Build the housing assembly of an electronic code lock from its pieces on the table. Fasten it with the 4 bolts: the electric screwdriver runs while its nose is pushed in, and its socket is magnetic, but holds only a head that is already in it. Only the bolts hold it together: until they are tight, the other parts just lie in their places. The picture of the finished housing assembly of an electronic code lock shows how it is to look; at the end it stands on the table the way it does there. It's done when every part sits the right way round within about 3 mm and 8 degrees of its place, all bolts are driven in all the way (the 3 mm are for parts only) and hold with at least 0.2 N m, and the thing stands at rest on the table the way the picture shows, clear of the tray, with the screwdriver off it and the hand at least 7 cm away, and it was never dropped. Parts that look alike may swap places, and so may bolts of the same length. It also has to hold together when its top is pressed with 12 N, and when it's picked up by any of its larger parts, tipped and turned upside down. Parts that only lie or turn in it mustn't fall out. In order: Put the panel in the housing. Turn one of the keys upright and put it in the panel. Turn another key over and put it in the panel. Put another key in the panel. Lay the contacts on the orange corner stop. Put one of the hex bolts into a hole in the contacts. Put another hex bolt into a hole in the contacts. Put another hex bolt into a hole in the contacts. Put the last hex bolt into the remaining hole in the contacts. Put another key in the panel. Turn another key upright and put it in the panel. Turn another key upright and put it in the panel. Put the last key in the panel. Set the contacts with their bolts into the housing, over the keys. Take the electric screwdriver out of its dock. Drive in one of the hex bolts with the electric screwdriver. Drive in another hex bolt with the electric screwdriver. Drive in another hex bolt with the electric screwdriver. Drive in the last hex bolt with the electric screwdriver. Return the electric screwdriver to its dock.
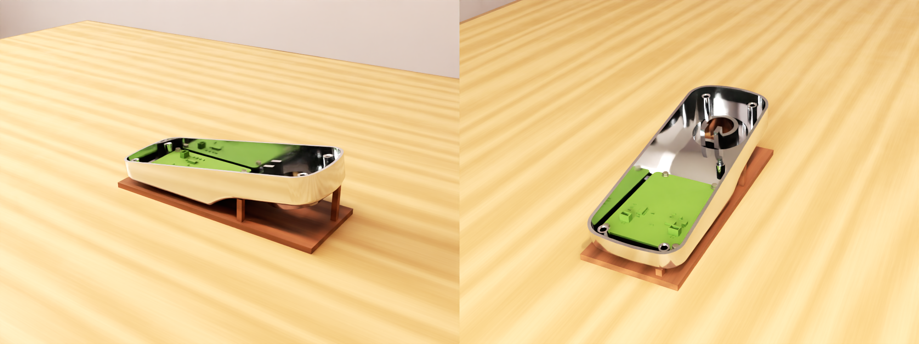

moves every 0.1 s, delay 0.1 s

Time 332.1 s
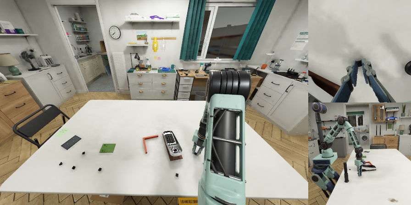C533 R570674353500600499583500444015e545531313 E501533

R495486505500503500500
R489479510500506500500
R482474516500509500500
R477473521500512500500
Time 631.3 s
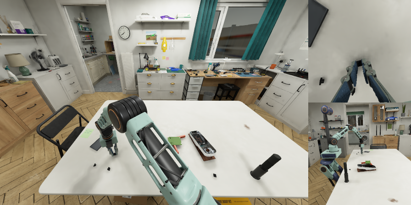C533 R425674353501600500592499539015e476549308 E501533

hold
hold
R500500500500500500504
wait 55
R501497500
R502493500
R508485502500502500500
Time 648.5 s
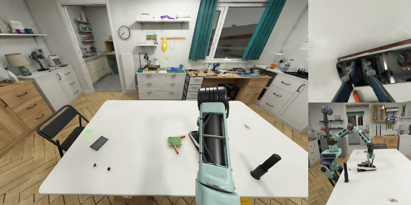C533 R588671385500600500518500402015e548549327 E501533

R500500500
hold
hold
hold
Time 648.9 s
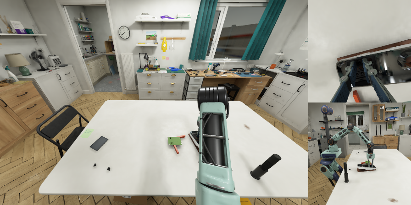C533 R588672385500600500518500402020e548549327 E501533

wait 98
R500499500
R500496500
R500491500
R500485500
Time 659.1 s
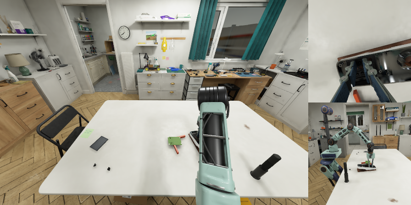C533 R588670385500600500518500402020e548549327 E501533

R497481499500499500505
R490479497500496500500
R480482494500492500500
R468487491499487500500
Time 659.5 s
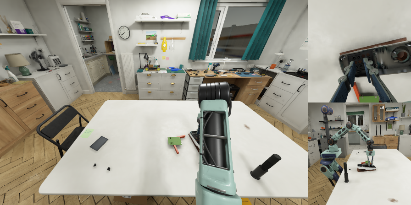C533 R585662384501600500522500402025e546544324 E501533

R458490489499482500500
R455494488499481500500
R456496488499481500500
R453499488499480500500
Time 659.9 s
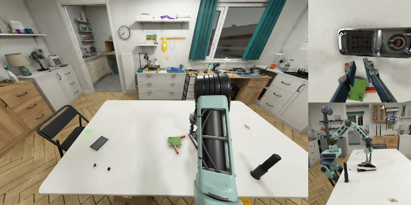C533 R568659380501600500546500411025e538535318 E501533

R451500487500479500500
R451500486500479501500
R453499486499480501500
R453500487499479500500
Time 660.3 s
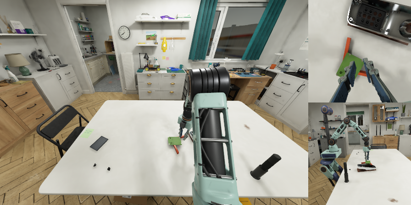C533 R547658374501600500571500430025e531529313 E501533

R452500488499479500500
R454501488499481501500
R453500488499481501500
R452499487500480500500
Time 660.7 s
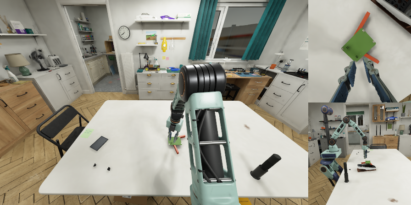C533 R527658368501600500589499454025e524525308 E501533

R451498487500479500500
R451499486499479501500
R451501487499479501500
R453502487500480500500
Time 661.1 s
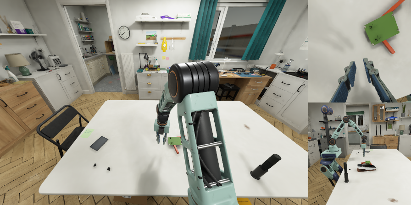C533 R506658363501600499599499484025e517523305 E501533

R454502487500481500500
R454502487500480501500
R453501487500479501500
R452500487500479500500
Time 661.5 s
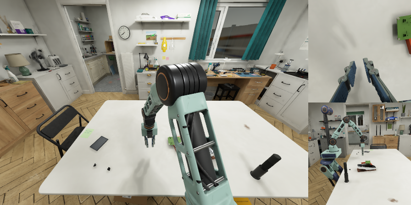C533 R486659357501600500599499514025e510524303 E501533

R453499488500479500500
R456499488500480501500
R455499488500481502500
R453499487500480502500
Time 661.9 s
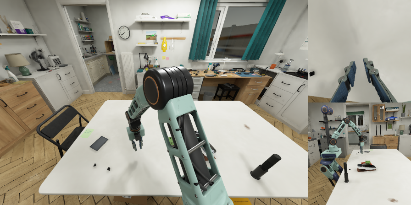C533 R466658352501600500590500544025e503526302 E501533

R452499487501479503500
R452500486501479503500
R453500487501480503500
R452499487501479503500
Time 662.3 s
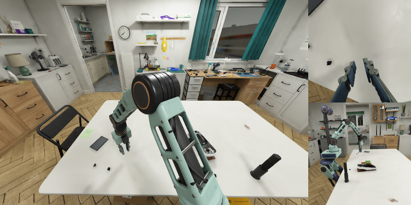C533 R445658347497600501572502569025e496529303 E501533

R453499486501480503500
R454500486502480504500
R454502488502481504500
R453504489502481503500
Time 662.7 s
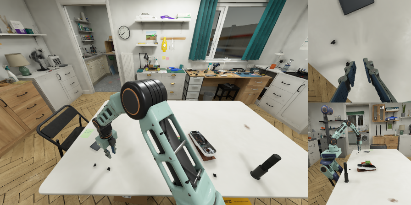C533 R425658341493600501547503588025e489533303 E501533

R452507488502480503500
R455513488503480503500
R461517489503483503500
R471519491502488503500
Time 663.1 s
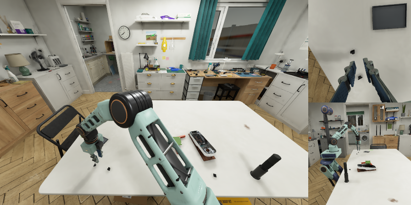C533 R405662336489599501520501598025e480542305 E501533

R482518495501492502500
R491514497
R497509498
R500504500
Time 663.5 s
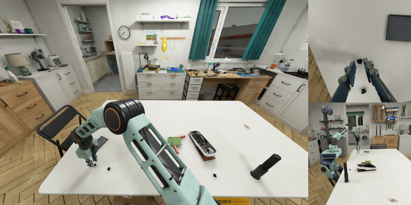C533 R398669334487599501510500599025e474549306 E501533

hold
hold
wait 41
R500501500
R500502499
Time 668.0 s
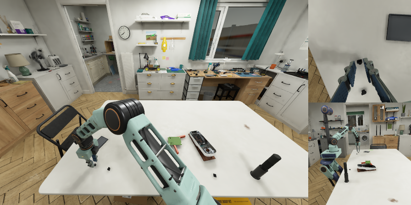C533 R399670334487599501510500599025e474550306 E501533

R500504499
R499507500
R499509500
R499510500
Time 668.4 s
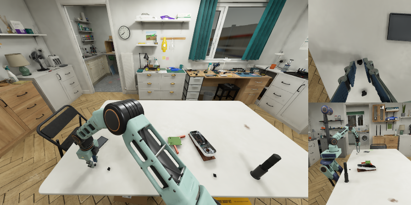C533 R398672334487599501510500599025e473551307 E501533

R499509500
R499505500
R500503500
hold
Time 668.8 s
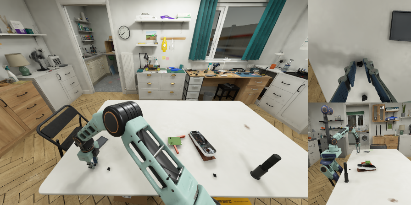C533 R398675334487599501510500599025e472553307 E501533

hold
hold
R500500500500500500484
hold
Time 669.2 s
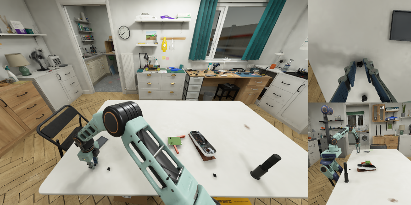C533 R398676334487599501510500599025e472553307 E501533

hold
hold
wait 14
R500499500
R500498500501499499500
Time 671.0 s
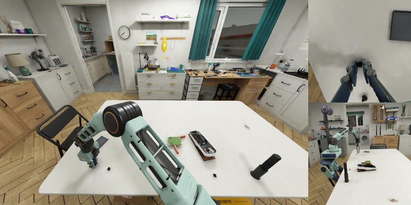C533 R398676334487599501510500599016e472553307 E501533

R500496500502496498500
R499495500506491495500
R499495499510485491500
R498497497514477486500
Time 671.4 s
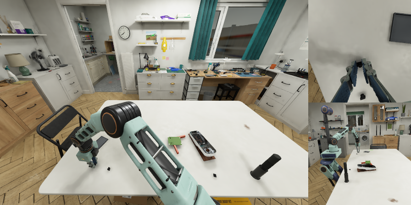C533 R398674334490599504504496600016e470552305 E501533

R498498496517472483500
R498499496518471481500
R498500496517472480500
R498501497515473477500
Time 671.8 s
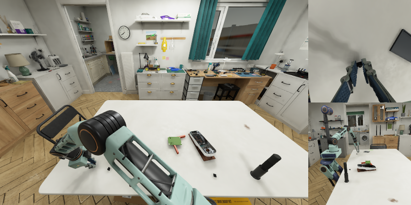C533 R397673333507596526464478591016e460555293 E501533

R498502497514473474500
R498503497513473472500
R499504497511475473500
R500504498509481479500
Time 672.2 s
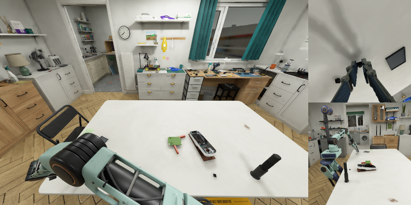C533 R396673332525582551424484563016e449566281 E501533

R500504498507486485500
R500503499504492491500
R501503500
R500502501500499499500
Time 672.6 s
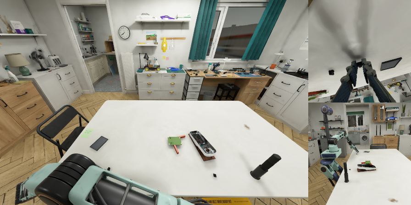C533 R396675331532569565410499544016e444575274 E501533

R500501500500500500514
R500500500500500500509
hold
hold
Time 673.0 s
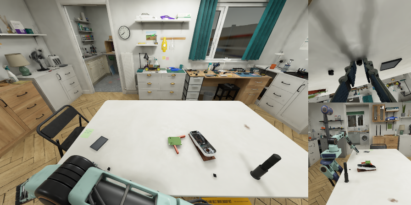C533 R396675331532569565410500544026e444576274 E501533

R500499500
R500498500
R500496500500501501500
R500493500499504504500
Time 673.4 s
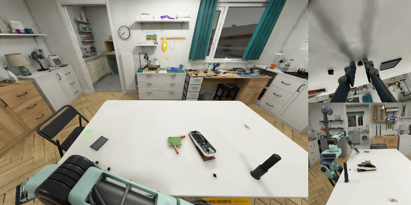C533 R396675331532569565410500544025e444575274 E501533

R501492501498508508500
R501493502496515515500
R501495503495521521500
R502496505494526524500
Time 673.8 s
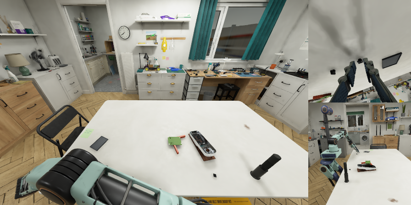C533 R396672332530575559417491555025e446570277 E501533

R503498505493528524500
R503498505492529523500
R503498505491530521500
R502498506490531519500
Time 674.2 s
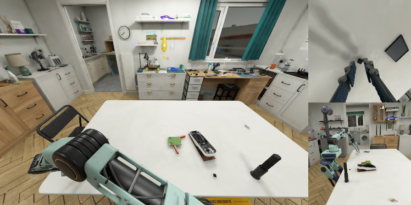C533 R398671334522589541452473584025e453560285 E501533

R502499505489532517500
R503499506488534516500
R503499506487534514500
R502501505487530511500
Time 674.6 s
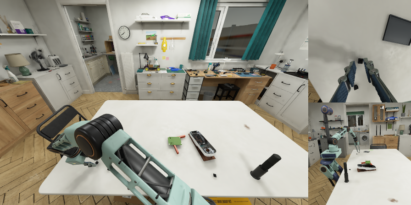C533 R399670336511598519504481598025e461556295 E501533

R502502504489524508500
R501502502493516505500
R501501501497508503500
R501501500499503501500
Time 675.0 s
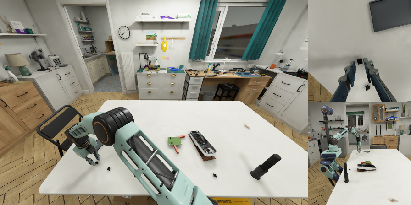C533 R400671337502600501541498591025e466556303 E501533

hold
hold
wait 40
R500501500
R500502501
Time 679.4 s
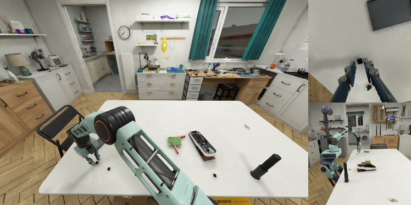C533 R400671337501600500543499590025e467556304 E501533

R500505501
R499507501500499500500
R499507501
R500504501
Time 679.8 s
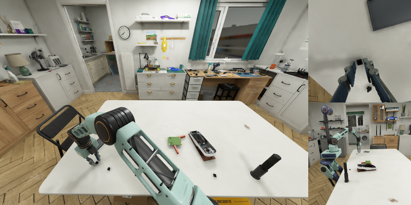C533 R400673338501600500543499590025e466557304 E501533

R501502500
hold
R500501500
hold
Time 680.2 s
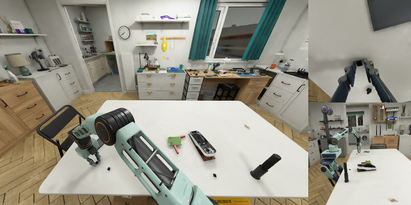C533 R400674338501600500542499591025e466558304 E501533

R500500500500500500484
hold
hold
hold
hold
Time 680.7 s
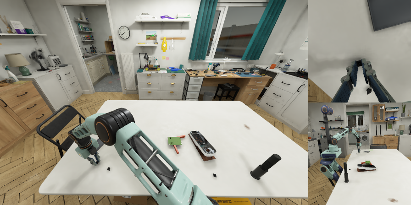C533 R400674338501600500542499591015e466558304 E501533

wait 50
R500498500
R501494501
R506486502500502500500
R512479503500505500500
